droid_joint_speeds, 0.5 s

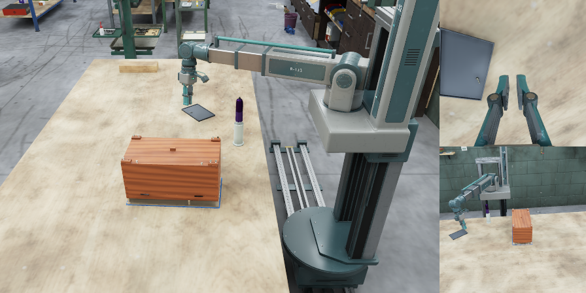R joints 23 89 101 101 11 -90 9, 669 -222 101, 6 17 -98, 53 83 18, 11. Torso joints 605. Base. Camera 527 1374 899, 0 -84 -55, -100 0 0

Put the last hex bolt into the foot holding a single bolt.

[0.08, -0.10, 0.004, 0.004, -0.14, 0.11, -0.16, 0.89, 0.000, 0.000, 0.000, 0.000]
